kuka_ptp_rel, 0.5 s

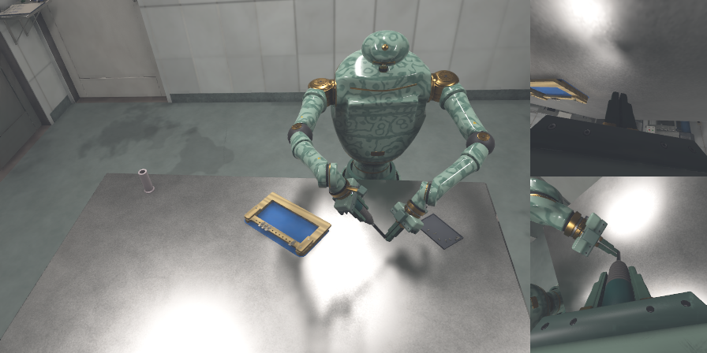R joints 103 20 -75 46 -104 106 -76, 669 -118 228, -2 54 -84, 93 -29 -21, 35. L joints 91 19 -91 71 -98 47 -31, 651 -19 79, 28 -61 -75, 90 43 -1, 2. Torso joints 232. Base. Camera 1646 -252 1282, -74 -13 -66, -8 99 -11

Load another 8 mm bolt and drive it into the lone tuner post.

R: GRIP(25.5)
L: PTP_REL {A1 -1.55, A2 0.89, A3 1.91, A4 -1.12, A5 2.90, A6 -1.85, A7 -14.95}
L: GRIP(2.9)
